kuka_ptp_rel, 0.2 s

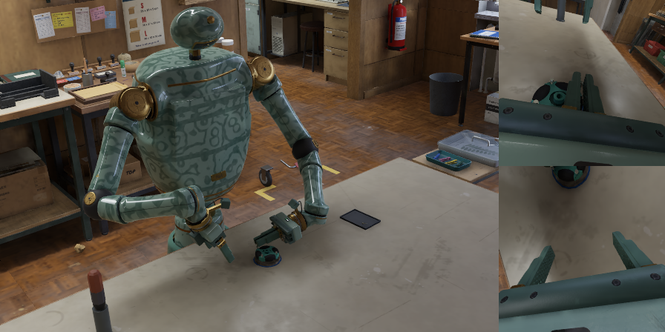R joints 31 40 -31 106 -147 108 92, 431 -199 864, 0 42 -91, 100 1 0, 90. L joints 34 20 -56 69 141 -69 97, 401 -34 815, -17 -97 -19, -98 18 0, 6. Torso joints 338. Base. Camera 1682 -1003 1797, -73 54 -41, 61 79 -4

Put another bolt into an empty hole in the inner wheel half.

L: PTP_REL {A1 0.02, A2 -0.22, A3 0.05, A4 -0.51, A5 0.10, A6 -0.22, A7 -0.23}
L: GRIP(6.3)
